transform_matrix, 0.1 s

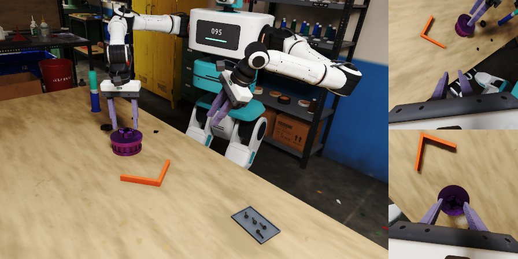R 548 -112 861, -3 4 -100, 58 -81 -5, 66. L 420 180 941, 0 -46 -89, -50 -77 39, 30. Base. Camera 1177 613 1337, -74 -50 -46, -58 81 6
right matrix: 0.813 0.582 -0.031 0.548 0.583 -0.812 0.039 -0.112 -0.002 -0.050 -0.999 0.861; gripper: 0.066
left matrix: 0.864 -0.504 0.004 0.420 -0.447 -0.769 -0.457 0.180 0.234 0.392 -0.890 0.941; gripper: 0.030
base: 0.000 0.000 0.000

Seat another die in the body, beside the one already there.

right matrix: 0.813 0.582 -0.031 0.548 0.583 -0.812 0.039 -0.111 -0.002 -0.050 -0.999 0.859
